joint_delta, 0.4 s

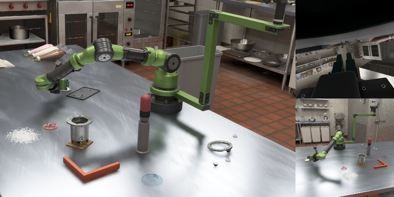R joints 3 73 -42 72 -51 90 -83, 311 -366 45, -73 -61 -32, 64 -77 0, 11. Camera 1037 1230 657, -57 -74 -36, -81 59 6

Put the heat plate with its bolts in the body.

R574390535498606484452503
